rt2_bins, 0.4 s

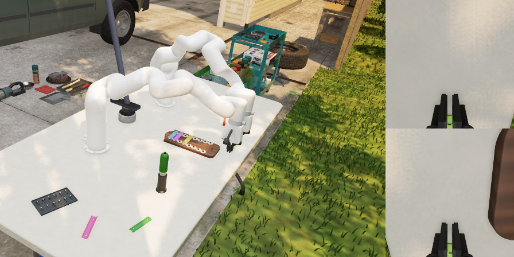R 621 69 25, 0 -1 -100, -100 0 0, 6. L 620 212 25, 0 1 -100, 100 0 0, 6. Camera 1058 -1475 1010, -35 80 -49, 88 46 12

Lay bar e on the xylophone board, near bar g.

0 126 127 145 128 128 128 235 126 126 146 128 128 128 232
